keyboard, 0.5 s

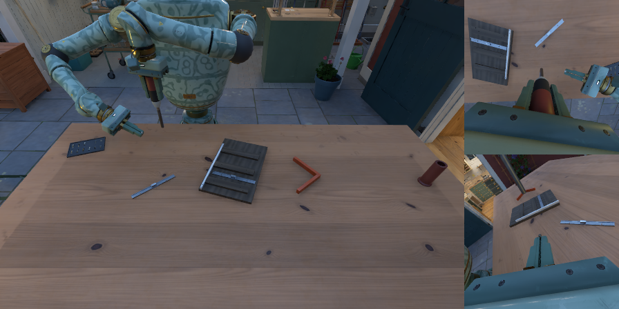R -357 557 700, 86 44 -24, -35 19 -92, 2. L -248 372 667, 0 100 0, -96 0 27, 32. Base. Camera 690, 1 69 72, 100 -1 0

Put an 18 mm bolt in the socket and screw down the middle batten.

R> d75 r20 s23 k15 q3 l14 x1 L> x10
